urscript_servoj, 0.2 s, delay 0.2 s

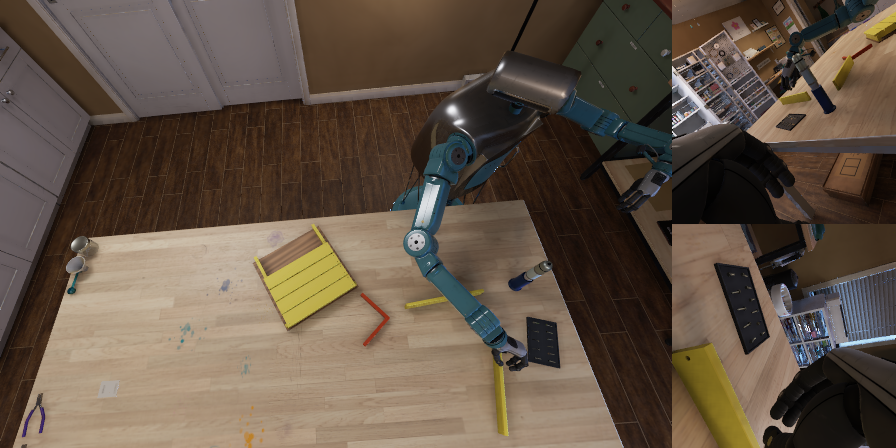R joints 64 53 -33 67 77 -53 -65, 686 -469 92, 43 -29 -85, 64 77 7, 10, tips 16 37 121, 21 60 123, 4 65 124. L joints 54 48 -20 93 100 -82 -39, 537 251 141, -2 -31 -95, -40 87 -28, 36, tips 15 -21 125, 21 -72 125, 4 -72 126. Torso joints 190. Base. Camera 473 -873 1157, -41 21 -89, 55 83 -6
servoj([1.1199, 0.9281, -0.5798, 1.1622, 1.3501, -0.9325, -1.1382]) # right
rq_move(228) # right
set_thumb([0.016, 0.037, 0.121]) # right
set_index([0.021, 0.060, 0.123]) # right
set_middle([0.004, 0.065, 0.124]) # right
servoj([0.9475, 0.8440, -0.3466, 1.6187, 1.7465, -1.4379, -0.6834]) # left
rq_move(161) # left
set_thumb([0.015, -0.021, 0.125]) # left
set_index([0.021, -0.072, 0.125]) # left
set_middle([0.004, -0.072, 0.126]) # left
set_torso([0.190])
set_base([0.000, 0.000, 0.0000])

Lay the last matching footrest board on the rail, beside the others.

servoj([1.1204, 0.9132, -0.5796, 1.1301, 1.3542, -0.9222, -1.1661]) # right
rq_move(180) # right
set_thumb([0.015, 0.025, 0.125]) # right
set_index([0.021, 0.068, 0.125]) # right
set_middle([0.004, 0.069, 0.125]) # right
set_thumb([0.015, -0.022, 0.125]) # left
set_base([0.000, 0.000, -0.0002])
